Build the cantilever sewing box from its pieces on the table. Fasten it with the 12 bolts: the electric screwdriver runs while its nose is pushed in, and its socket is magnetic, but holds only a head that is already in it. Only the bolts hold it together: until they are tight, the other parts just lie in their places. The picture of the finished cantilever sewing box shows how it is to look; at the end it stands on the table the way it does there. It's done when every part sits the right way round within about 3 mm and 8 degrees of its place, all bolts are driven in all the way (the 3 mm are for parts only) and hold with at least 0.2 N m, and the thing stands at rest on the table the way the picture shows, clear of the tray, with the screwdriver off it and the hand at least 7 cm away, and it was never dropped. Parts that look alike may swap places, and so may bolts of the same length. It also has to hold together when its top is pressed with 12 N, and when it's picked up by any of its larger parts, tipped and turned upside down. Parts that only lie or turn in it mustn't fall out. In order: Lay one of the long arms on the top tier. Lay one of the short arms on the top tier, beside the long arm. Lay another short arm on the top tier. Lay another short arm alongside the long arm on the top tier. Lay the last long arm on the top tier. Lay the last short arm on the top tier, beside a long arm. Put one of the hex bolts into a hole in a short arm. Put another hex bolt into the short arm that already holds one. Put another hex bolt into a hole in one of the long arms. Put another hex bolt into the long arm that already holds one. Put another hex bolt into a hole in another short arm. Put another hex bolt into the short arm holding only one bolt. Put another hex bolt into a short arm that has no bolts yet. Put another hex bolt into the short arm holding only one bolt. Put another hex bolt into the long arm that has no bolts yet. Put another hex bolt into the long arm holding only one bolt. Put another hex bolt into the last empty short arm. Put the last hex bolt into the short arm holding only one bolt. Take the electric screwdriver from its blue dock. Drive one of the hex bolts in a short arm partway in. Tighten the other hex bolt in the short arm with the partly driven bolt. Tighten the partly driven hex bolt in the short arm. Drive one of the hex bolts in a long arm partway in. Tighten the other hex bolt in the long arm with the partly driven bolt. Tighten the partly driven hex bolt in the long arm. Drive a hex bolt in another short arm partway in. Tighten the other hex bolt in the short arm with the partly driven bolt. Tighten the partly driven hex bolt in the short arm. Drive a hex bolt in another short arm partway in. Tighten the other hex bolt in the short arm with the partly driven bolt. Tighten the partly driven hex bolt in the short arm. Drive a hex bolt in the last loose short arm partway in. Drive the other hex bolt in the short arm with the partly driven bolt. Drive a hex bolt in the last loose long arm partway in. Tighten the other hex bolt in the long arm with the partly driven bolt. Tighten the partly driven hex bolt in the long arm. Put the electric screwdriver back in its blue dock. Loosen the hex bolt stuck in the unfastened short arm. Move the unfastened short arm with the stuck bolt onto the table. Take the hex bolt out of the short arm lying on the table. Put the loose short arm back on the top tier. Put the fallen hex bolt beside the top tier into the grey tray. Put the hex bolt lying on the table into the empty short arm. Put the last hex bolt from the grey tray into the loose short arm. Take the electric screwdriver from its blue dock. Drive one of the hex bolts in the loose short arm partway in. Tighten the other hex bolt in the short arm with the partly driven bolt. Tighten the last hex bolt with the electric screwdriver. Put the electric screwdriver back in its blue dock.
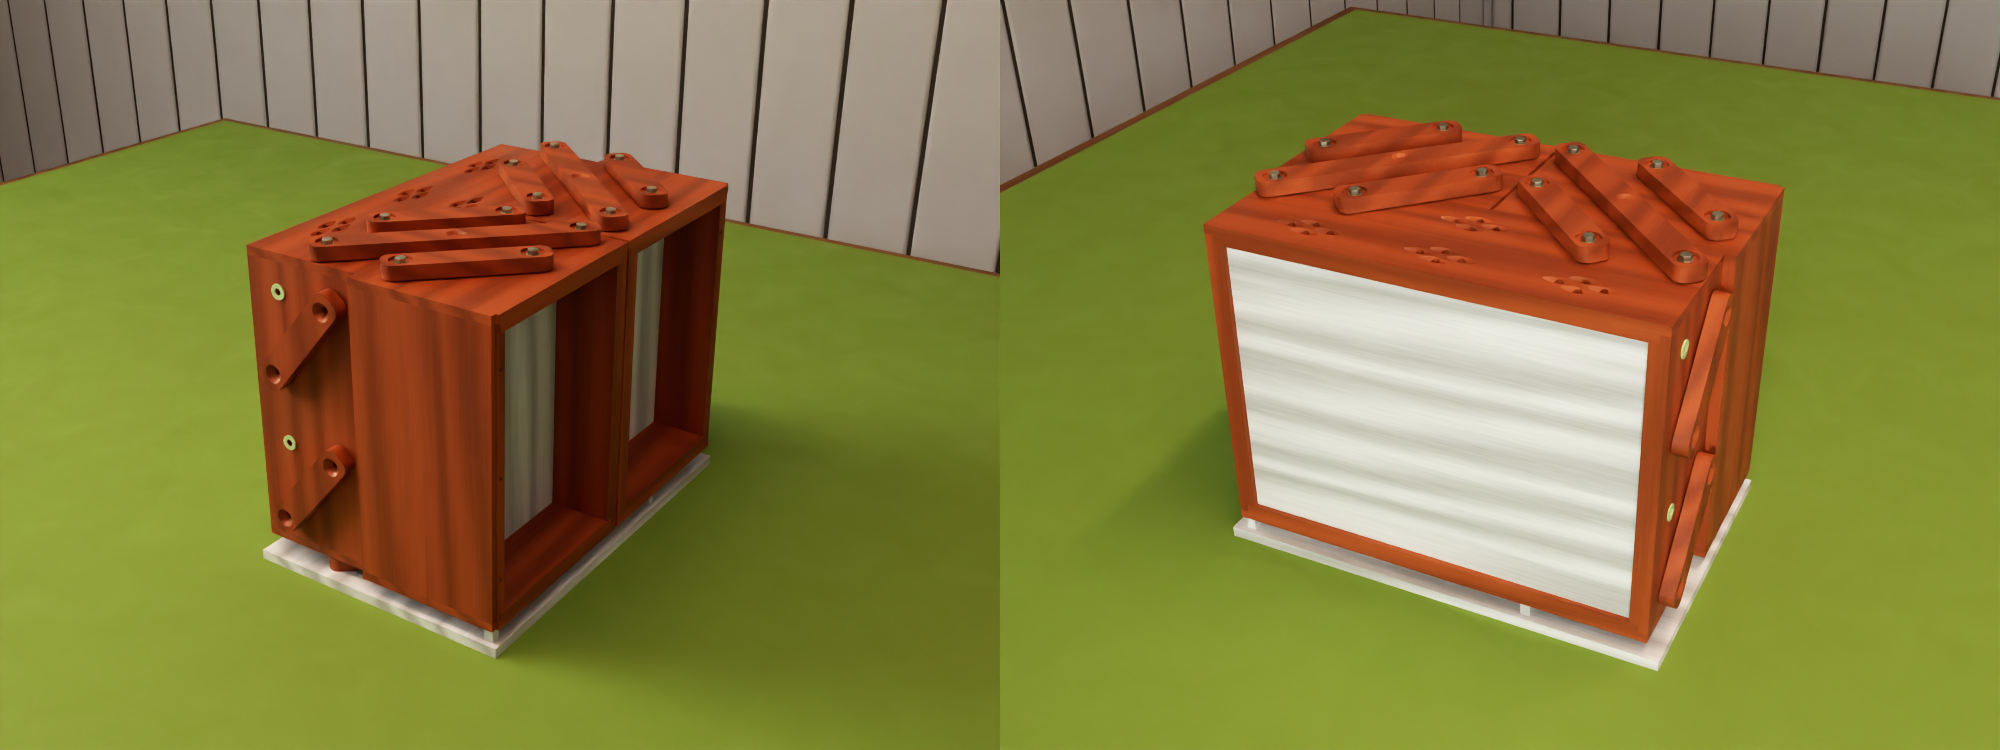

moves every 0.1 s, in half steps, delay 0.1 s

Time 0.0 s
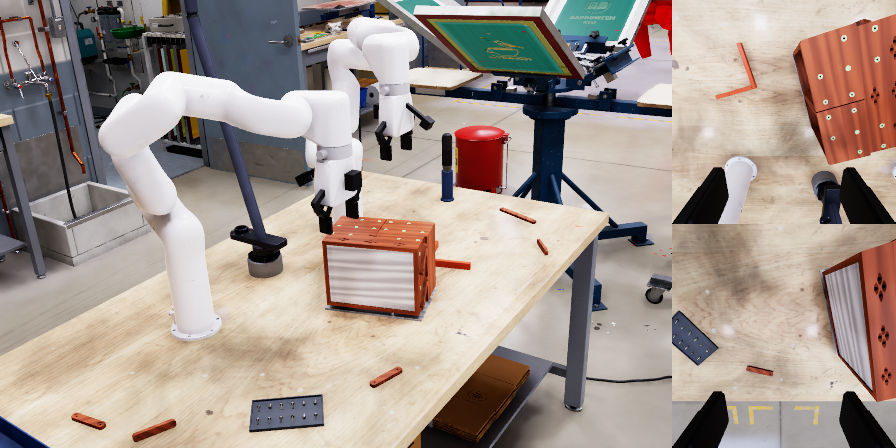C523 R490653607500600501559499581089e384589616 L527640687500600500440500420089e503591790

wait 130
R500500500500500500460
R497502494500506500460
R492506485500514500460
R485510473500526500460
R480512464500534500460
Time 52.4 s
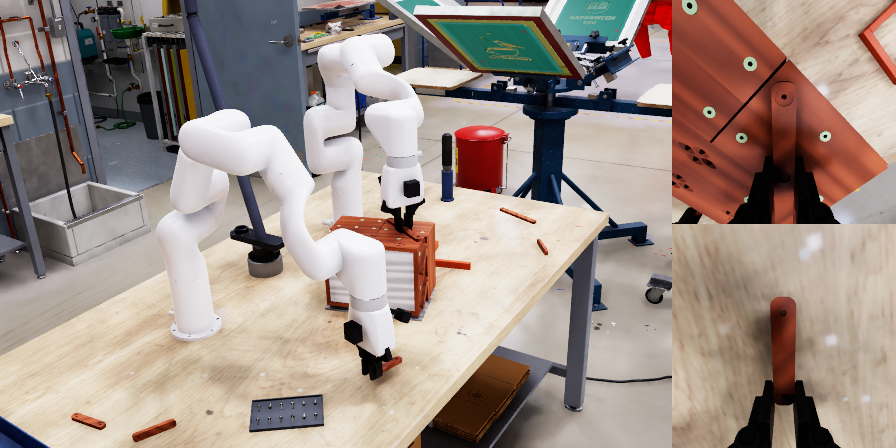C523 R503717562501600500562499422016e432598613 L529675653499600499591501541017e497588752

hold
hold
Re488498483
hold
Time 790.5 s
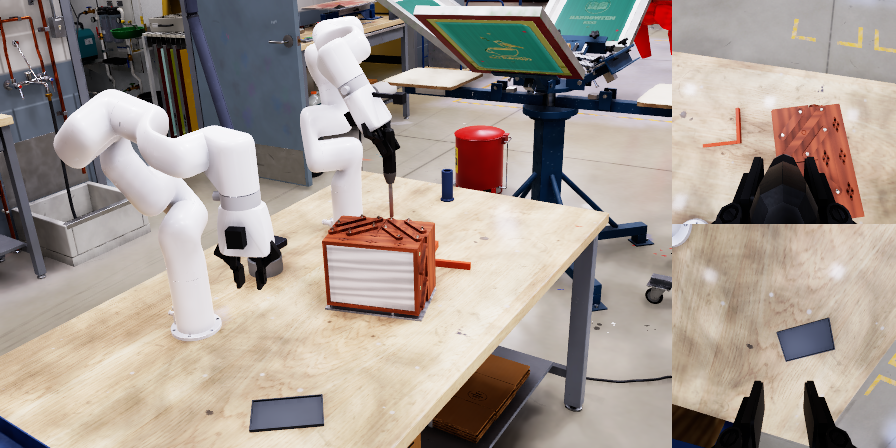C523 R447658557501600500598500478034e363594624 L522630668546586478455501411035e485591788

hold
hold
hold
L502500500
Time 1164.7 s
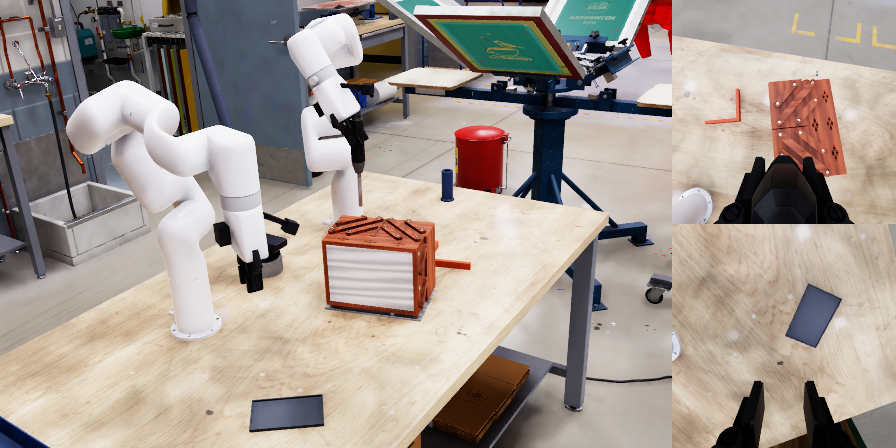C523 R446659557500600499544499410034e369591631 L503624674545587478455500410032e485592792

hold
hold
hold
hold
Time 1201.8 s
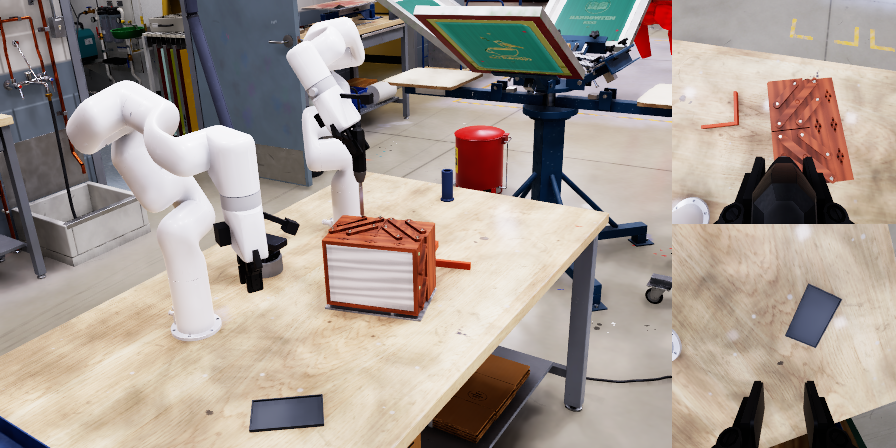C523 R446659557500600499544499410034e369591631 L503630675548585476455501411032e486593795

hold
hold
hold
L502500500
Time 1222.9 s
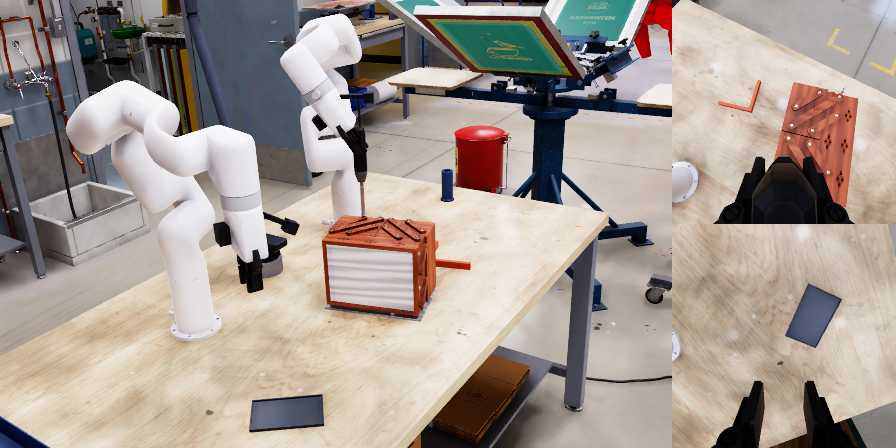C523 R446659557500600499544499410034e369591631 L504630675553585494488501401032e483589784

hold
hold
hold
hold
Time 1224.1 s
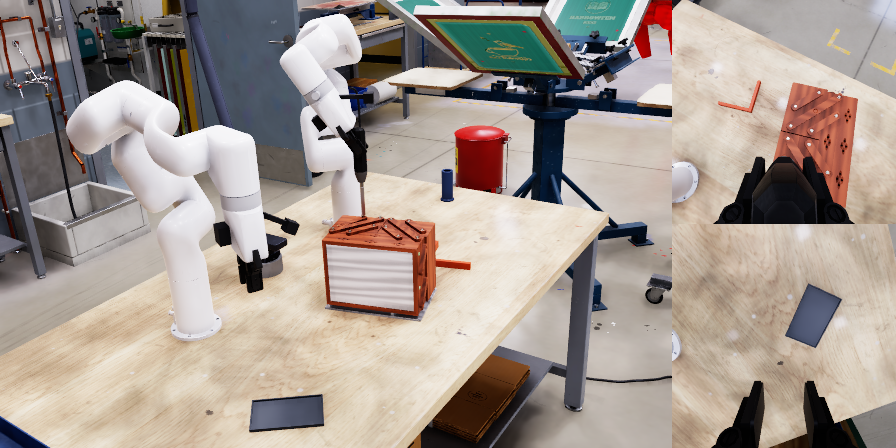C523 R446659557500600499544499410034e369591631 L504630674553584494488501401032e484589783

L496500504
L498500504
L502500504
L506500503
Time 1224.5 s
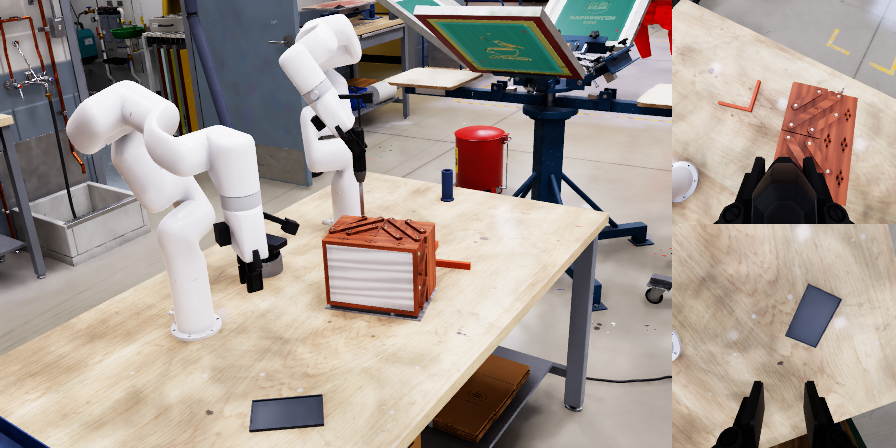C523 R446659557500600499544499410034e369591631 L503630675553584494488500401032e483589784

L506500499
L504502498
L502500496
L500500496
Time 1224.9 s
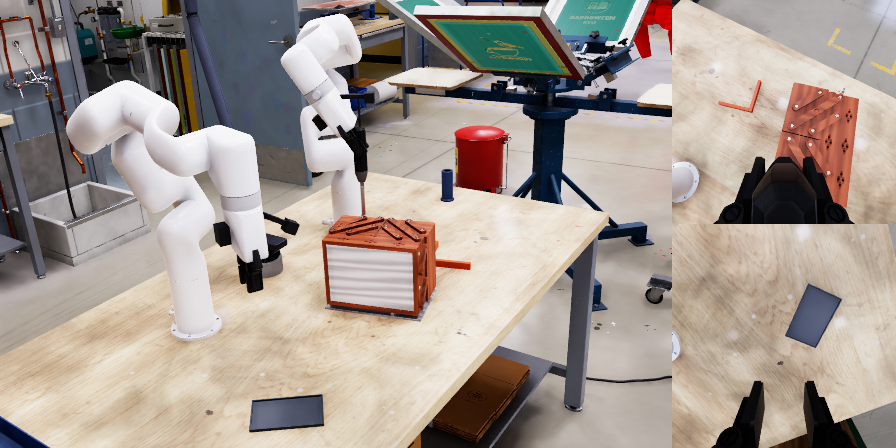C523 R446659557500600499544499410034e369591631 L504630675553585494488501401032e484589784

L498500496
hold
L498500500
L500500502
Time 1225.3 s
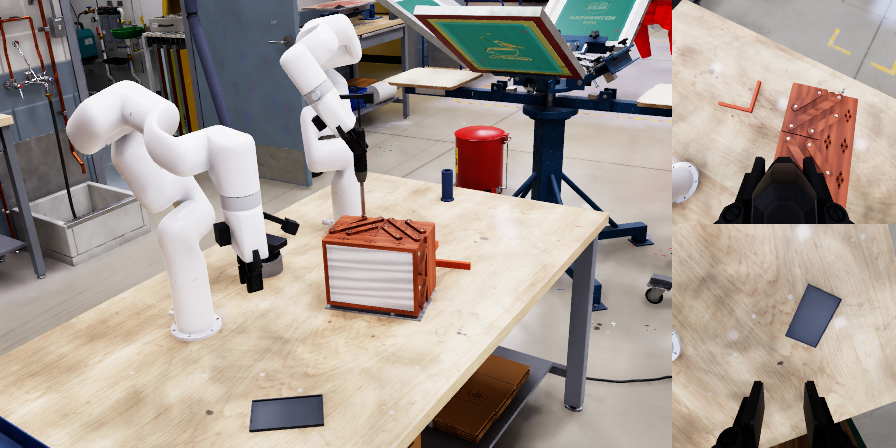C523 R446659557500600499544499410034e369591631 L504630674553584494488501401032e484589783

hold
hold
hold
hold
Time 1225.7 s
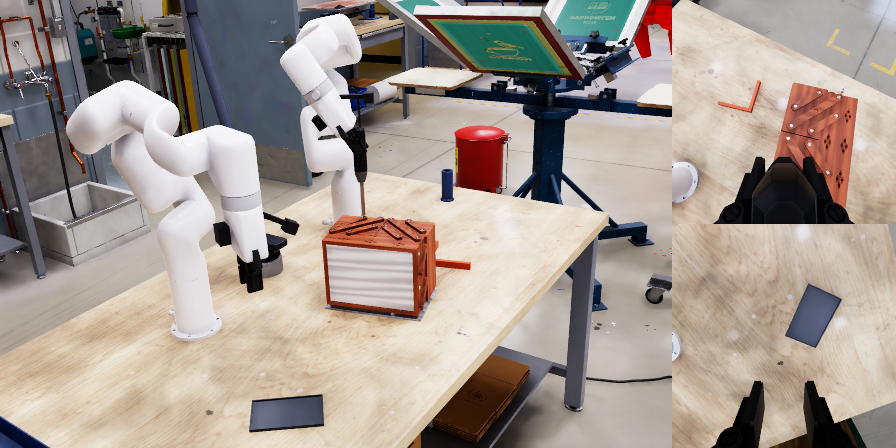C523 R446659557500600499544499410034e369591631 L504630674553584494488500401032e483589784

hold
hold
hold
hold
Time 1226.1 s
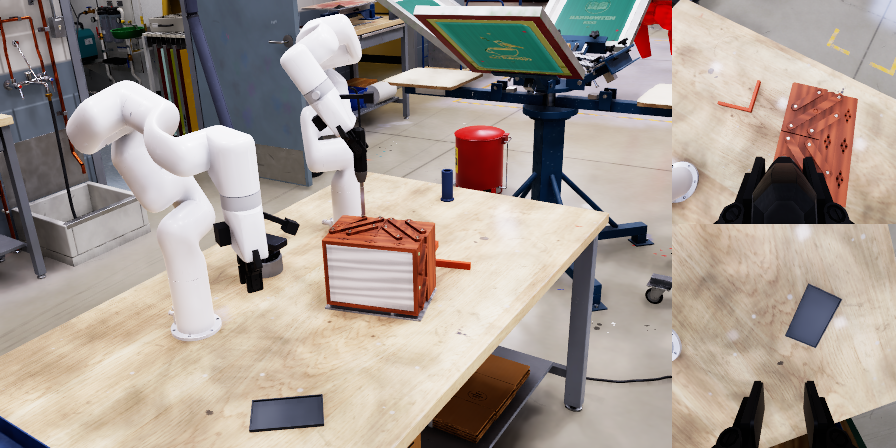C523 R446659557500600499544499410034e369591631 L504630674553585494488500401032e483589784

hold
hold
L498500502
hold
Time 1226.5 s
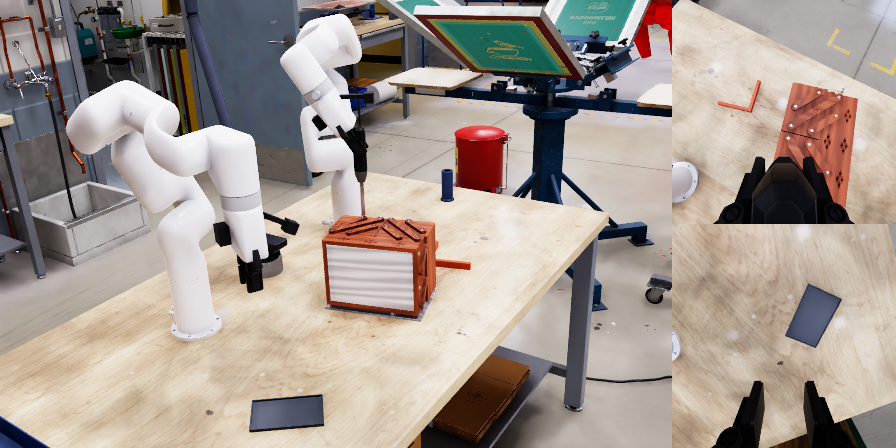C523 R446659557500600499544499410034e369591631 L504630674553585494488500401032e483589784

hold
hold
hold
L500502500
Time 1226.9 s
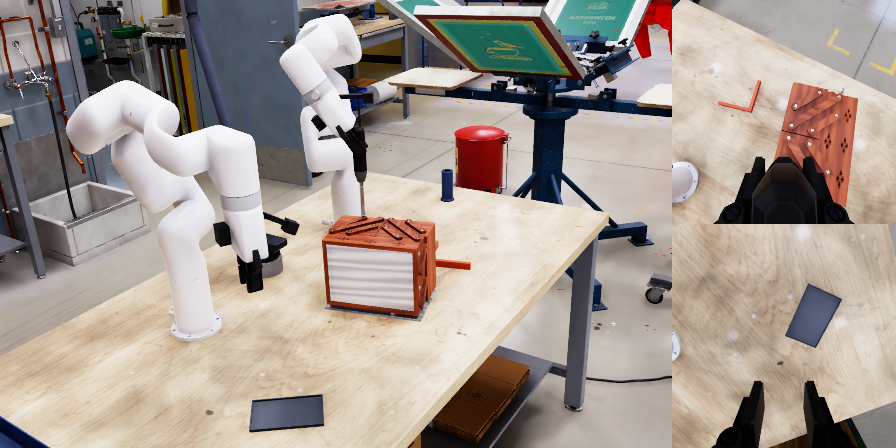C523 R446659557500600499544499410034e369591631 L504630675553584494488500401032e483589784

hold
hold
hold
hold
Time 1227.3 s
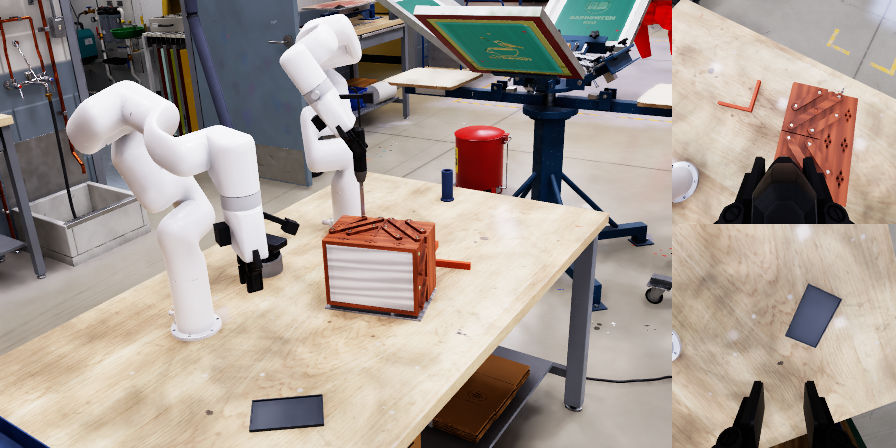C523 R446659557500600499544499410034e369591631 L504630675553584494488500401032e483589784

hold
hold
hold
hold
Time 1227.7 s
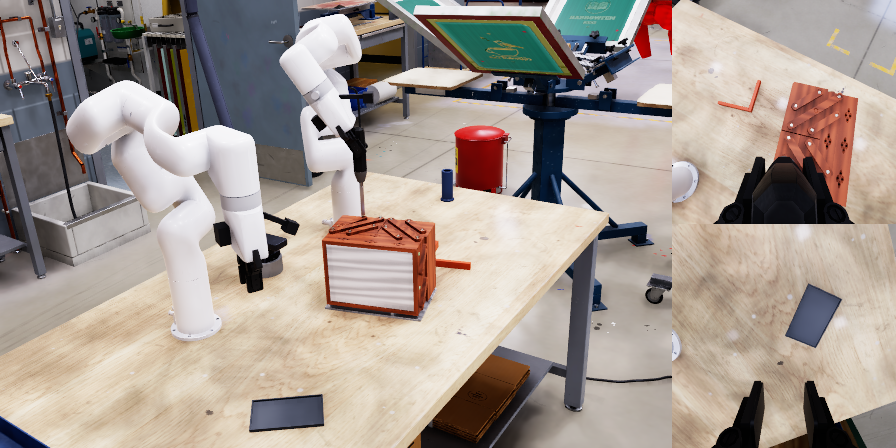C523 R446659557500600499544499410034e369591631 L504630675553584494488500401032e483589784

L502500500
hold
hold
L500500500
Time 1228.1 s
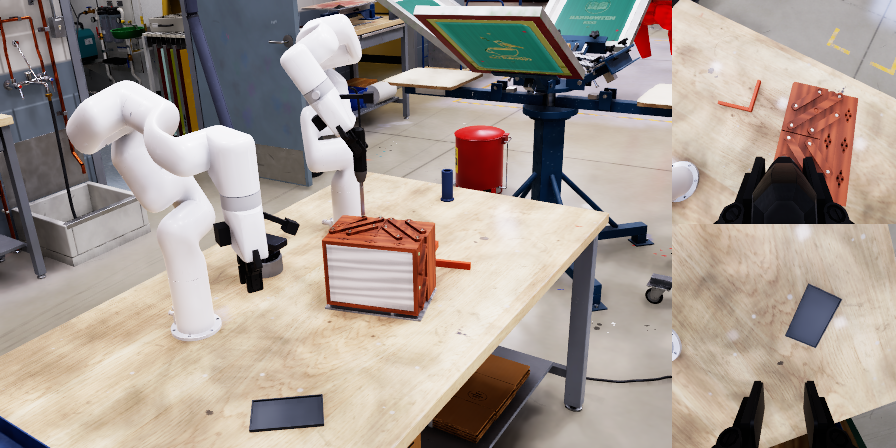C523 R446659557500600499544499410034e369591631 L504630675553585494488501401032e483589784

hold
hold
hold
hold
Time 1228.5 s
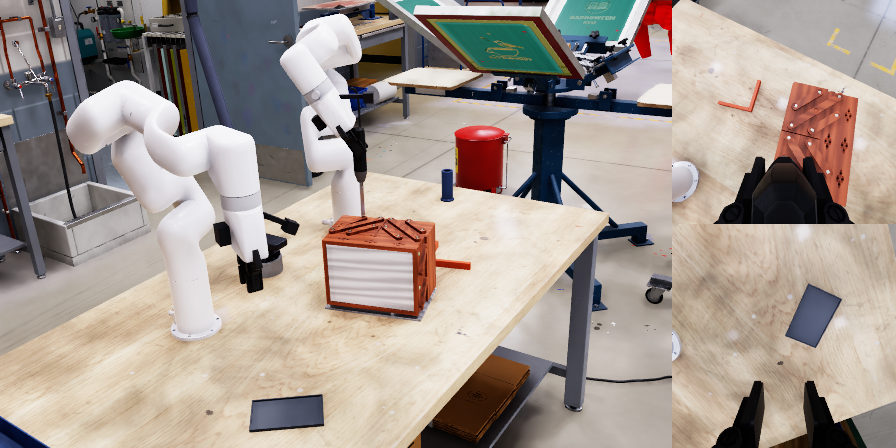C523 R446659557500600499544499410034e369591631 L504630675553585494488501401032e483589784

hold
hold
hold
L500498500
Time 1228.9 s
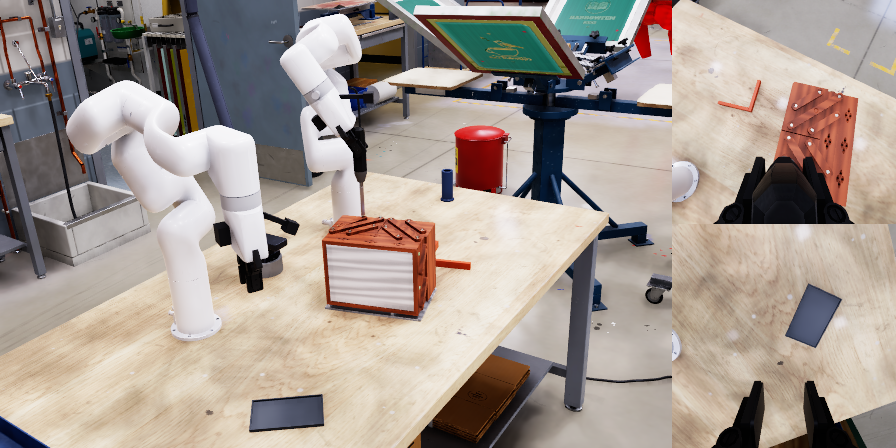C523 R446659557500600499544499410034e369591631 L504630675553585494488501401032e483589784

L500492500
L500484500
L500474498500506500500
L500470498500512500500
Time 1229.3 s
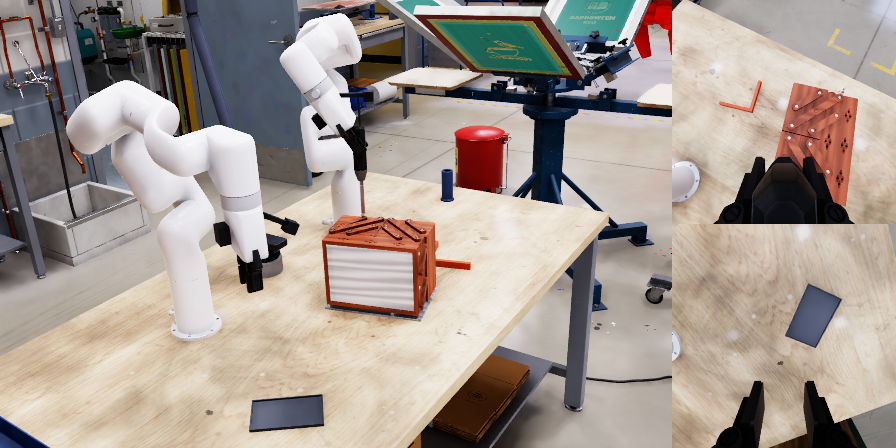C523 R446659557500600499544499410034e369591631 L504629675553585494488501401032e483589783

L500474500498520500500
L498482500498528500500
L498492500500532500500
L498494498500534500500
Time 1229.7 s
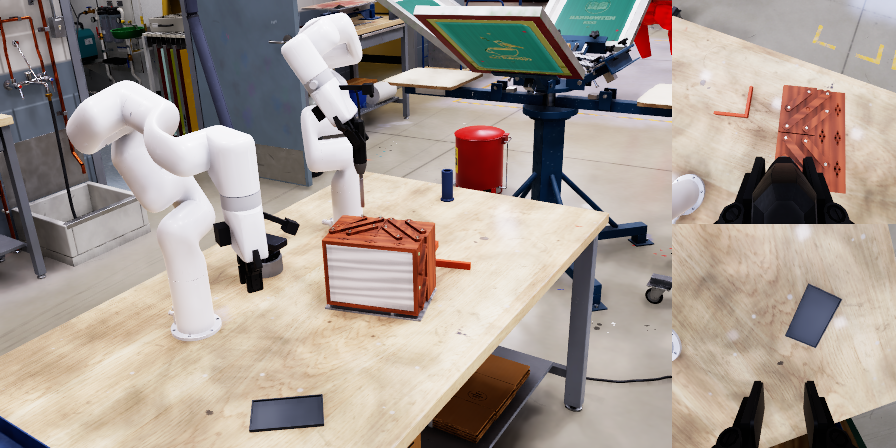C523 R446659557500600499544499410034e369591631 L504625674551585486472501404032e484590787

L498496500498528500500
L500496500498520500500
L500498500500512500500
hold
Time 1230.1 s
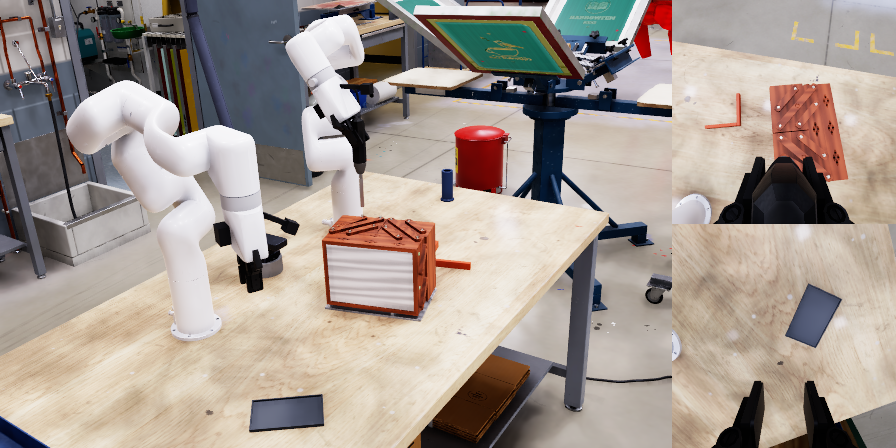C523 R446659557500600499544499410034e369591631 L503624674548584476455500411032e486592793

hold
hold
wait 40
L498500500500504500500
L498508500500516500500
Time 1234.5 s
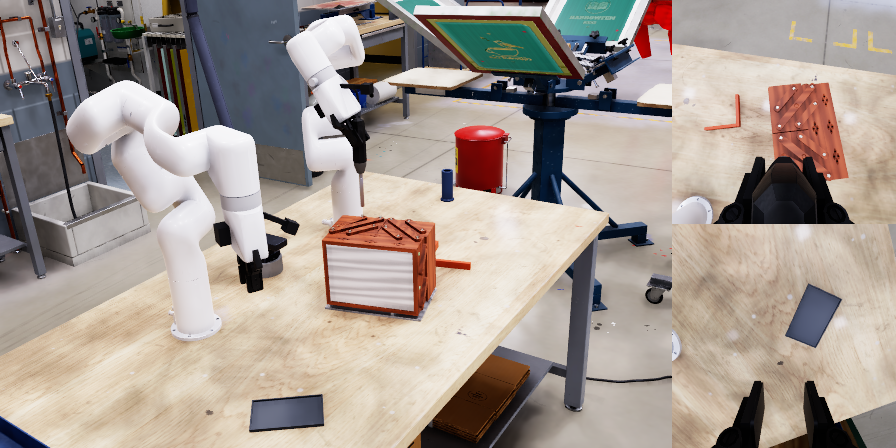C523 R446659557500600499544499410034e369591631 L504624674548585476454500411032e486593794

L500514502500526500500
L502518502500530500500
L500518502498530500500
L500518500498528500500
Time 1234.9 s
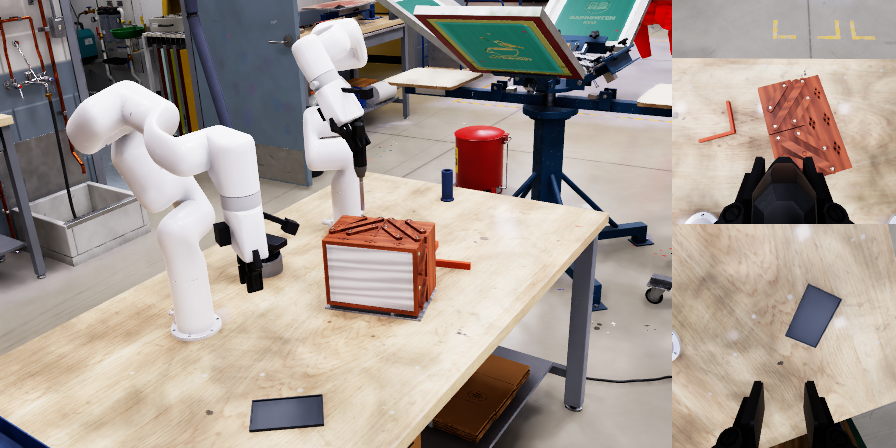C523 R446659557500600499544499410034e369591631 L504627675543585468439501421032e488595798

L498514500500524500500
L498510500
L500506500500504500500
L500508502
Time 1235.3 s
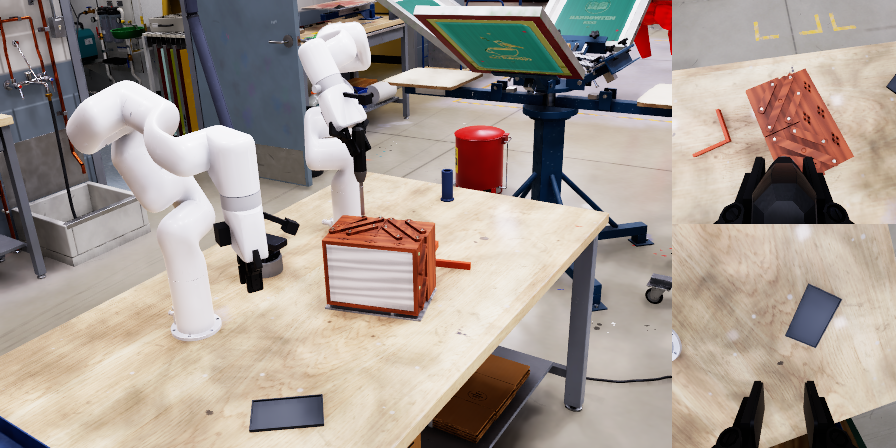C523 R446659557500600499544499410034e369591631 L503630675538584462429500429032e491597803

L500510502
hold
L500506500
L500504500
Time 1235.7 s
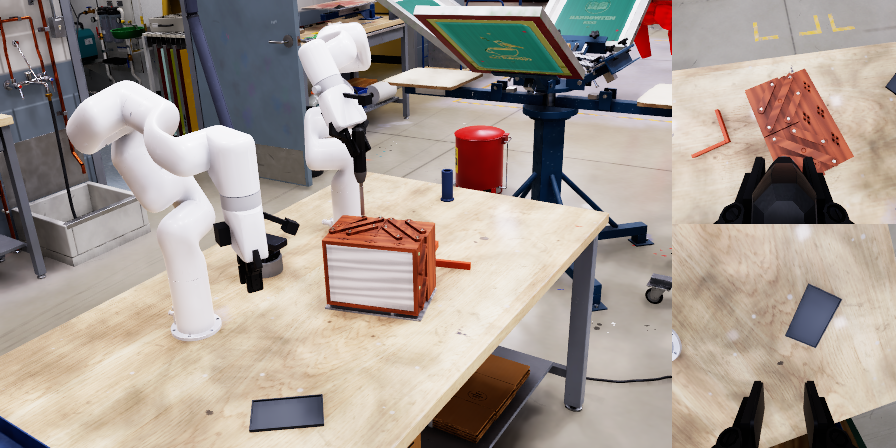C523 R446659557500600499544499410034e369591631 L503630675538584462429500430032e491597803

hold
hold
hold
hold
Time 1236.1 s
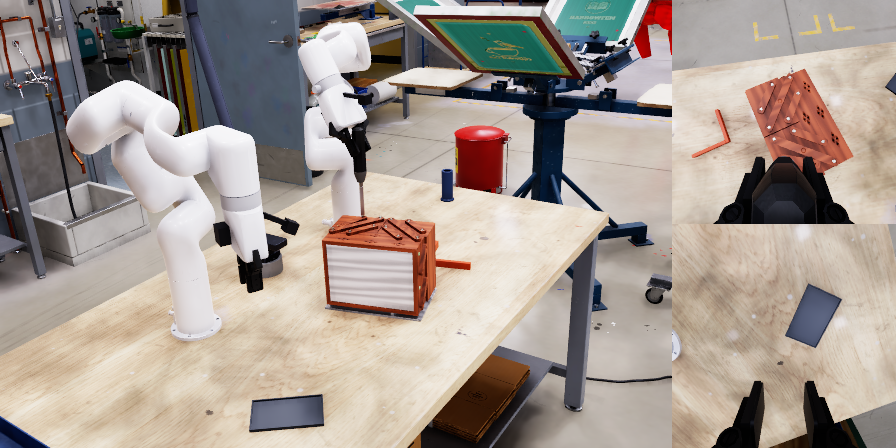C523 R446659557500600499544499410034e369591631 L503630675538584462429500430032e491597803

L502504500
hold
hold
hold
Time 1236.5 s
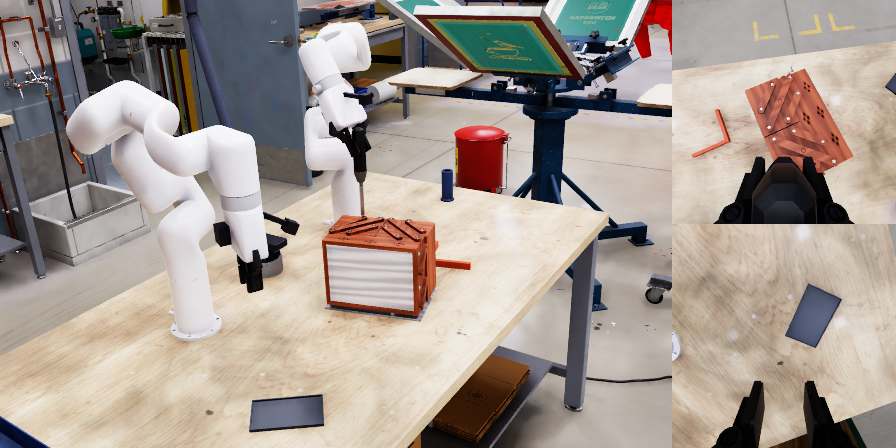C523 R446659557500600499544499410034e369591631 L503630675538584462429500430032e491597803

L500504502
hold
hold
hold
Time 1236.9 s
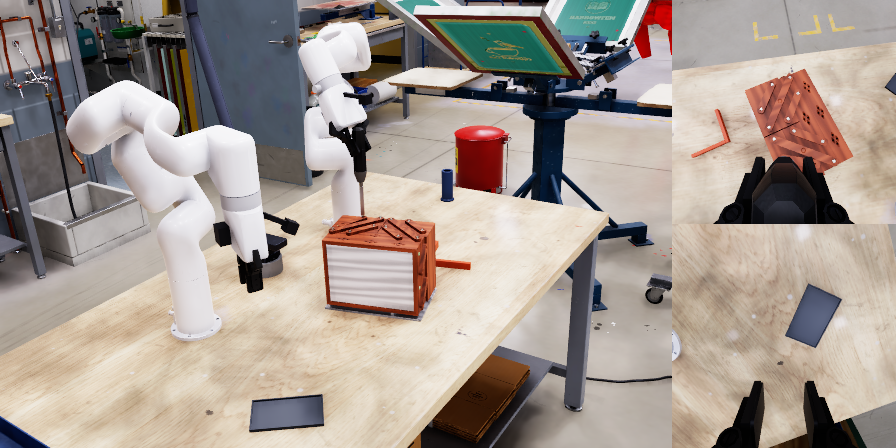C523 R446659557500600499544499410034e369591631 L503630675538584462429500429032e491597803

hold
hold
hold
hold
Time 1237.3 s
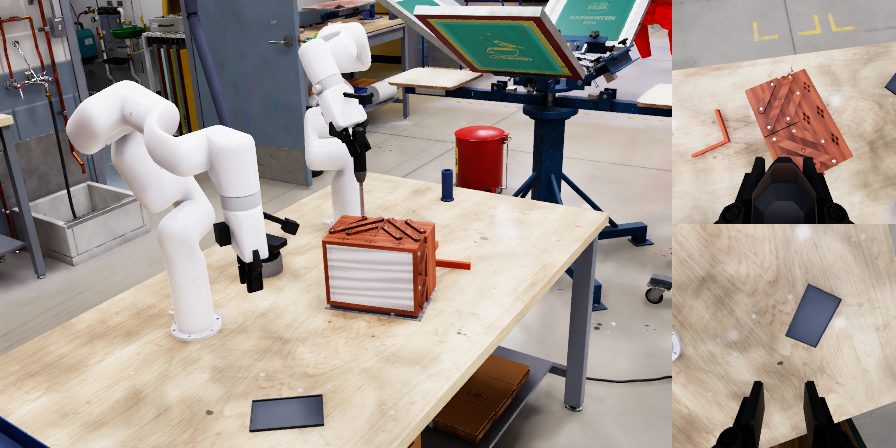C523 R446659557500600499544499410034e369591631 L503630675538584462429500429032e491597803

hold
hold
hold
L500502500
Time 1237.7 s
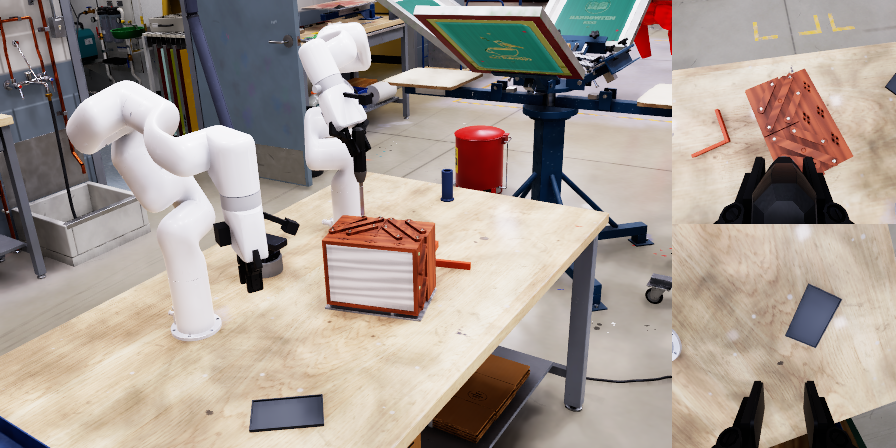C523 R446659557500600499544499410034e369591631 L503630675538584462429500429032e491597803

hold
hold
hold
hold
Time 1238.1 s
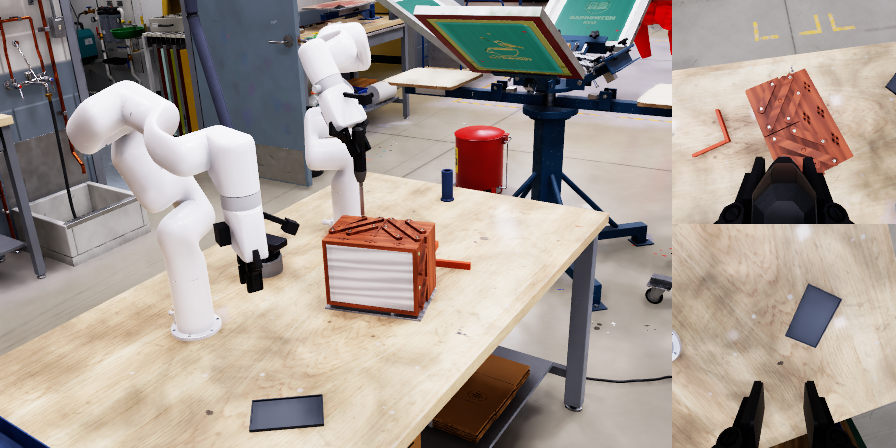C523 R446659557500600499544499410034e369591631 L503630675538584462429500429032e491597803

hold
hold
hold
hold
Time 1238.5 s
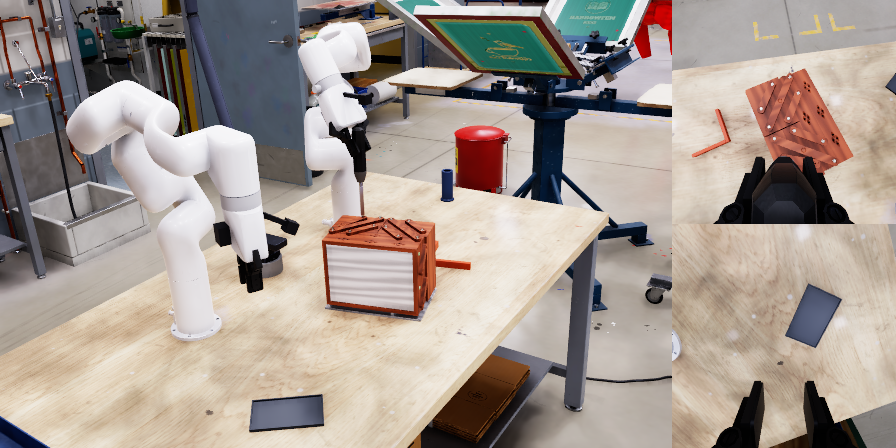C523 R446659557500600499544499410034e369591631 L503630675538584462429500429032e491597803

Le508500499
hold
hold
L502502502
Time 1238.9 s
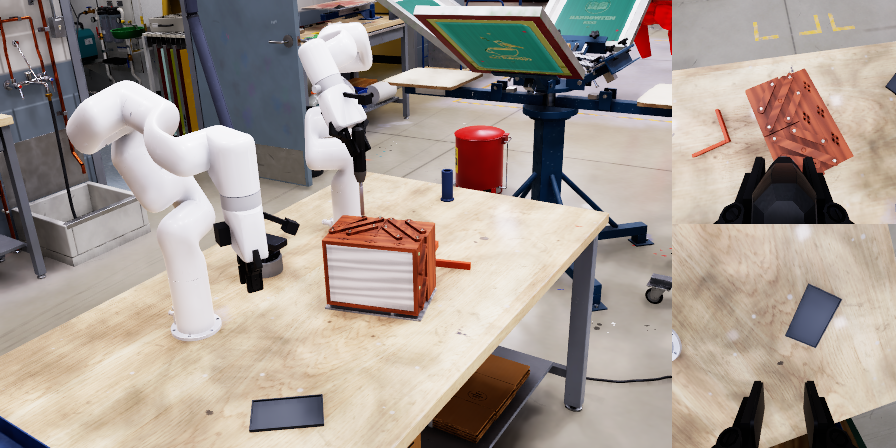C523 R446659557500600499544499410034e369591631 L503630675538584462429500430032e492597803

L504502504
hold
L504502500
hold
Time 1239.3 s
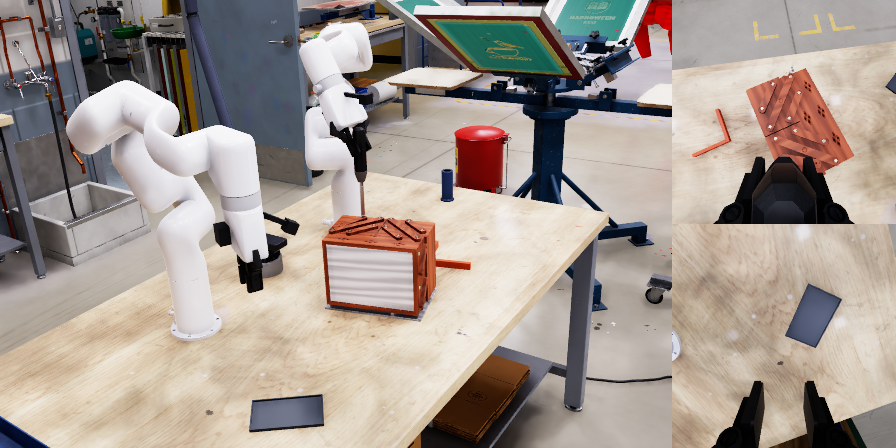C523 R446659557500600499544499410034e369591631 L504630675538584462429500429032e492597804

L504500498
L502500498
L500500496
hold
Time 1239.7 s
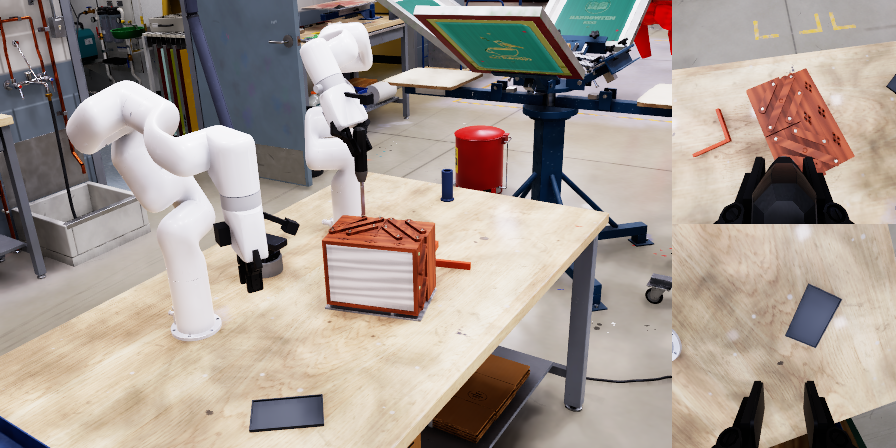C523 R446659557500600499544499410034e369591631 L504630675538585463429500429032e492597803

L498502498
L498500500
L498500502
L500500502
